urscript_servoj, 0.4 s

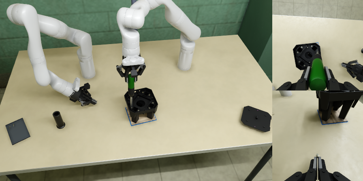R joints -40 45 -11 125 135 -45 -18, 359 -294 59, 0 71 -71, 100 0 0, 2. L joints 64 45 58 47 -38 101 -28, 478 -77 335, 1 -2 -100, 5 -100 2, 31. Camera 1292 -143 1121, -68 7 -73, 12 99 -1
servoj([-0.6909, 0.7882, -0.1933, 2.1855, 2.3600, -0.7853, -0.3163]) # right
rq_move(250) # right
servoj([1.1244, 0.7777, 1.0073, 0.8255, -0.6616, 1.7627, -0.4901]) # left
rq_move(164) # left

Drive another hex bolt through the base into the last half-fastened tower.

rq_move(255) # right
servoj([1.1085, 0.7514, 0.9921, 0.7541, -0.6601, 1.8206, -0.4986]) # left
rq_move(193) # left
